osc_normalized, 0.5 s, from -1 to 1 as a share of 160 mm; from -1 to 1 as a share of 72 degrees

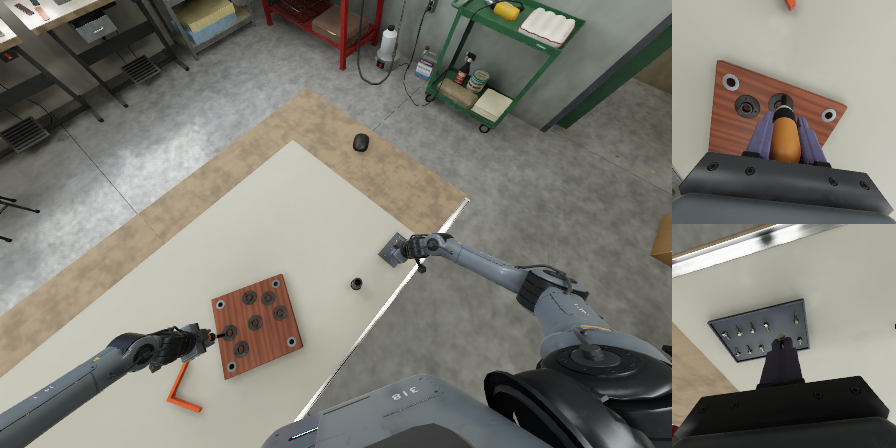R 361 -337 56, 19 10 -98, -45 89 0, 3. L 265 437 153, 0 0 -100, 98 21 0, 31. Base. Camera 213 -17 1024, 35 -11 -93, -30 -95 0

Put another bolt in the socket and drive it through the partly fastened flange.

[-0.021, 0.175, 0.072, -0.006, -0.081, 0.222, 1.00, 0.006, -0.044, 0.125, 0.000, 0.000, 0.000, 0.99, 0.000, 0.000, 0.000]
